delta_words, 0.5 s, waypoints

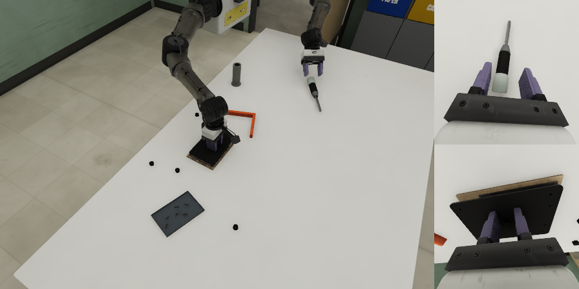R -10 830 752, 0 100 0, -54 0 -84, 29. L 445 789 1157, 1 57 -82, -100 0 -2, 54. Base. Camera 865, 0 74 67, 100 0 0

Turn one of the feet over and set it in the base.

R left 4 up 34 ccw 5 tipleft 1 open 6 L right 0 tipaway 0 B500500500
